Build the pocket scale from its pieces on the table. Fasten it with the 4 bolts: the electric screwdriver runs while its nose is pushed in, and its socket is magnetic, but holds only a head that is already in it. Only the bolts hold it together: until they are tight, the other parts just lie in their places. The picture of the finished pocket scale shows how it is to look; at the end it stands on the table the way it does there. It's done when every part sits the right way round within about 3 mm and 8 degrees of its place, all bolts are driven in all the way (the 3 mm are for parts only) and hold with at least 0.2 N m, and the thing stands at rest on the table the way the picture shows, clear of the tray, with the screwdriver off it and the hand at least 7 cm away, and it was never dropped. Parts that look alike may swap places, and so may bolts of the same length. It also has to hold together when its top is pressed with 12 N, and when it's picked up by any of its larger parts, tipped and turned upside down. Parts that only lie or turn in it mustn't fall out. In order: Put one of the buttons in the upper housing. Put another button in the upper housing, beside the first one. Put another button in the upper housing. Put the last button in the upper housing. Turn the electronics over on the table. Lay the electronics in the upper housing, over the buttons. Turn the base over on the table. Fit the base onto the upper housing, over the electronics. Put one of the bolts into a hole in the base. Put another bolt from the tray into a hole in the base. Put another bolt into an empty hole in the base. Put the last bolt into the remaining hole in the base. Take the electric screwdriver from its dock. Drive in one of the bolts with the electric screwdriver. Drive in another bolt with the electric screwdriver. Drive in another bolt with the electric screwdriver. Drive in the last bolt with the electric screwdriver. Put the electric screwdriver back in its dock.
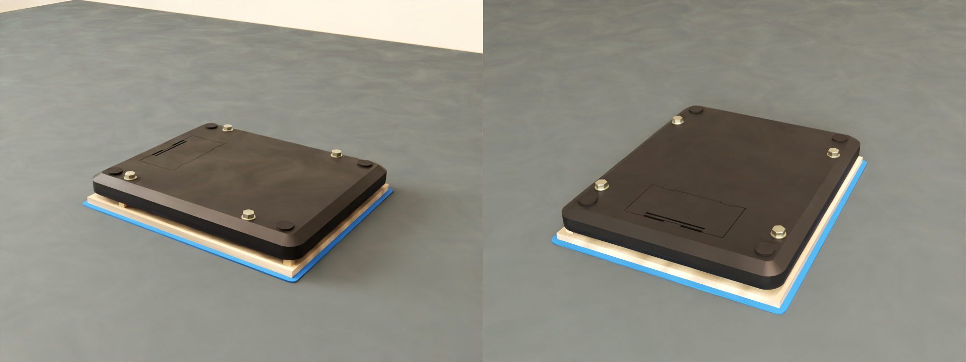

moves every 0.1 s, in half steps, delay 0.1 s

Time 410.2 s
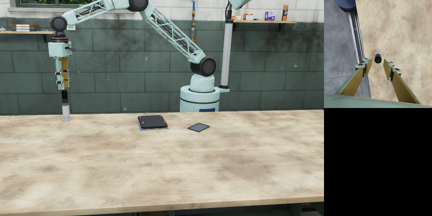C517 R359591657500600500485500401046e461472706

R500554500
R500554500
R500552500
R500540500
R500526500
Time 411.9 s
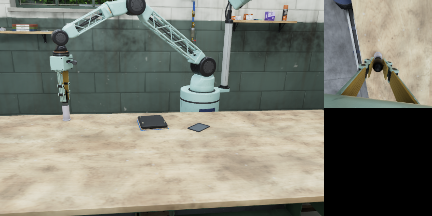C517 R359608657500600500485500401033e457478704

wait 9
R500498500
R500492500
R502482499
R502464499
R500446500
R501432502
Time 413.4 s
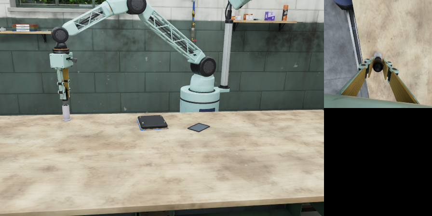C517 R359603657500600500485500401033e458476704

R501426502
R502426499
R506428499
R522438499
R541452498
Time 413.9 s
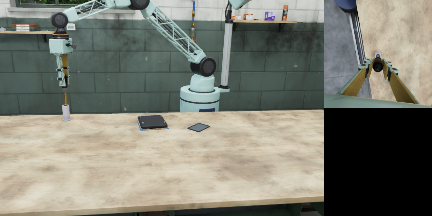C517 R361584657500600500485500401033e463470707

R566468495
R587478497
R600486497
R606492499
R606498501
